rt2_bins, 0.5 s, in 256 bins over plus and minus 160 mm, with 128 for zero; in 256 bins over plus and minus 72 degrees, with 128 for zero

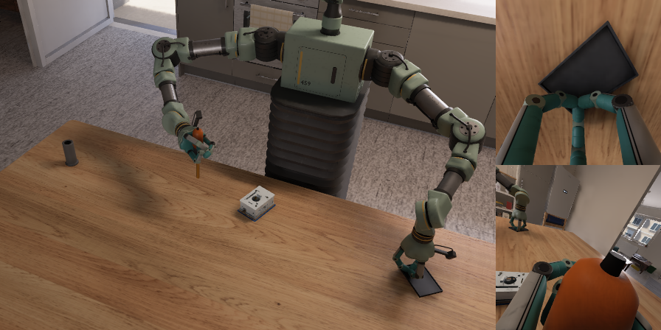R 515 -235 219, 62 79 3, 78 -61 -14, 0, tips 0 0 136, -15 -16 79, 1 -1 85. L 525 444 8, 0 0 -100, 88 48 0, 0, tips 0 8 134, 7 -4 135, -7 -4 135. Base. Camera 1637 313 1158, -74 -27 -61, -37 93 4

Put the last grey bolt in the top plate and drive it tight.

0 128 128 128 128 128 128 251 128 128 128 128 128 129 128 128 128 125 131 138 128 128 128 242 128 134 128 135 125 130 121 124 129 128 128 128
